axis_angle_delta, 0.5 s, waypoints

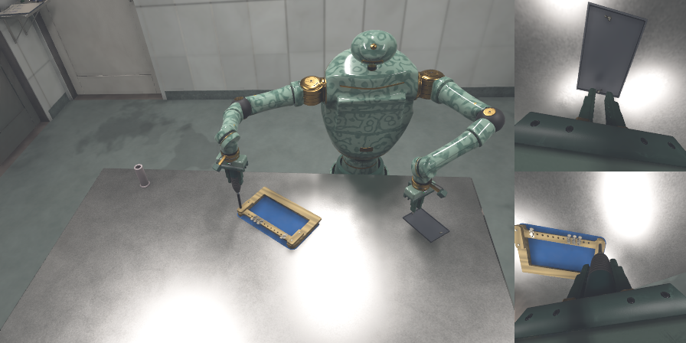R 489 -548 195, 1 0 -100, -26 -97 0, 35. L 512 149 50, 0 1 -100, 55 -84 -1, 18. Base. Camera 1646 -253 1282, -74 -13 -66, -8 99 -11

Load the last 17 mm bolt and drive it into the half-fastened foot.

right position: -0.1 0.2 0.0; gripper: 2.5
left position: 0.0 0.0 0.0
base: 0.0 0.0 0.0
